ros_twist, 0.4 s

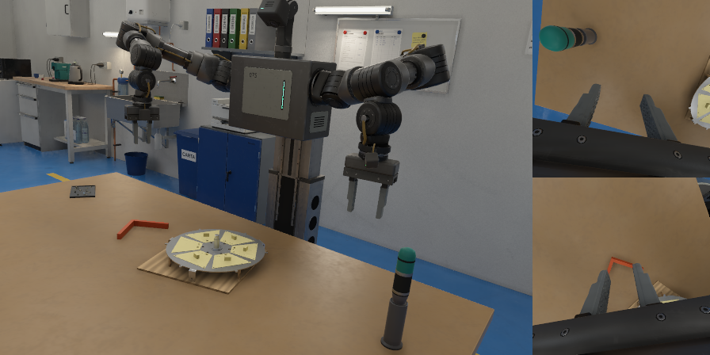R 439 -299 1046, 0 0 -100, -92 38 0, 32. L 480 579 1041, 0 -1 -100, 15 -99 1, 56. Base. Camera 1362 954 1353, -77 -58 -26, -61 79 7

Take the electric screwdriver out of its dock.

right_twist: {linear: {x: 0.000, y: 0.000, z: 0.000}, angular: {x: 0.00, y: 0.00, z: 0.00}}
right_gripper: {position: 0.032}
left_twist: {linear: {x: 0.027, y: 0.211, z: -0.006}, angular: {x: 0.00, y: 0.00, z: 0.48}}
left_gripper: {position: 0.056}
cmd_vel: {linear: {x: 0.000, y: 0.000}, angular: {z: 0.000}}
